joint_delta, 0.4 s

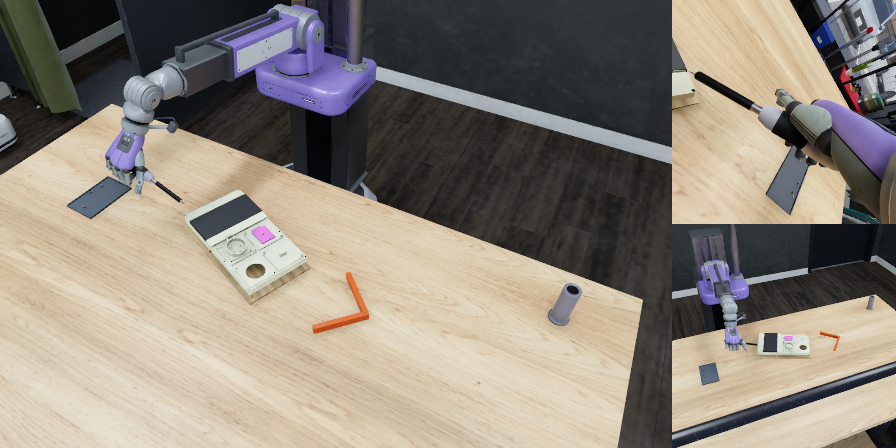R joints 3 97 137 -8 -69 -10, 740 -50 122, -16 -22 -96, 98 6 -18, 0, tips 65 95 79, 21 44 87, 5 36 82, -11 35 78, -27 40 74. Torso joints 520. Base. Camera 1409 915 1021, -62 -34 -71, -49 87 1

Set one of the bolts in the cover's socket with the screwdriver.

R483498498574548344500t499501501i500499496m500499495r500500497l500499498
